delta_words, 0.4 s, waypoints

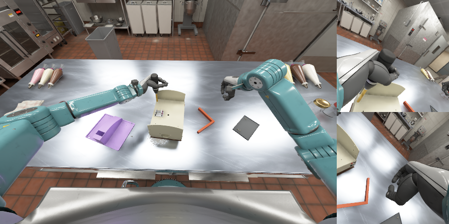R 265 396 378, 0 100 0, 1 0 100, 2, tips 18 34 106, 18 60 108, 6 44 74. L -14 393 464, 97 25 3, 3 2 -100, 0, tips 14 -42 121, 21 -43 123, 6 -46 123. Base. Head 1 54. Camera 604, 0 81 58, 100 0 0

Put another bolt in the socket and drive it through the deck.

R right 0 close 1t500501501i500500500m500500500 L left 1 down 5 tipaway 0 open 1t515471485i495531477m499508495 B500501500 E498499
